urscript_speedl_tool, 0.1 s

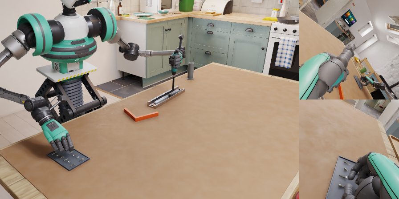R -312 635 929, 24 97 5, 66 -12 -74, 1, tips 18 35 106, 18 59 108, 6 43 74, -10 40 66, -22 39 60. L 95 424 1526, -84 -2 -54, -54 -1 84, 0, tips 65 -96 79, 22 -51 85, 5 -48 85, -12 -45 83, -30 -56 81. Base. Camera 658, 0 41 91, 100 -1 0

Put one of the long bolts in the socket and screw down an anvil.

speedl(in_tool([0.000, 0.000, 0.000, 0.00, 0.00, 0.00]), a=5) # right
rq_move(254) # right
set_thumb([0.000, 0.000, 0.000]) # right
set_index([0.000, 0.000, 0.000]) # right
set_middle([0.000, 0.000, 0.000]) # right
set_ring([0.000, 0.000, 0.000]) # right
set_little([0.000, 0.000, 0.000]) # right
speedl(in_tool([-0.014, 0.003, -0.003, 0.00, 0.00, 0.00]), a=5) # left
rq_move(255) # left
set_thumb([0.000, 0.000, 0.000]) # left
set_index([0.000, 0.000, 0.000]) # left
set_middle([0.000, 0.000, 0.000]) # left
set_ring([0.000, 0.000, 0.000]) # left
set_little([0.000, 0.000, 0.000]) # left
set_base([0.000, 0.000, 0.00])
